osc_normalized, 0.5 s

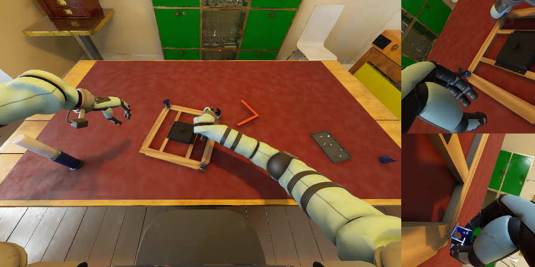R 617 -82 30, 40 -71 -58, 87 49 1, 8, tips 13 25 104, 13 53 105, 6 38 53. L 471 275 171, 0 0 -100, -82 57 0, 19, tips 13 -23 105, 18 -55 105, 4 -56 105. Base. Head 0 46. Camera 169 2 540, 55 0 -84, 0 -100 0

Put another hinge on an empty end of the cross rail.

[-0.004, -0.013, -0.029, -0.015, 0.015, 0.028, 1.00, 0.000, 0.000, 0.000, 0.000, 0.000, 0.000, 0.000, 0.000, 0.000, 0.000, 0.000, 0.000, 0.000, 0.000, 0.000, 0.52, 0.000, 0.000, 0.000, 0.000, 0.000, 0.000, 0.000, 0.000, 0.000, 0.000, 0.000, 0.000, 0.000, 0.000]
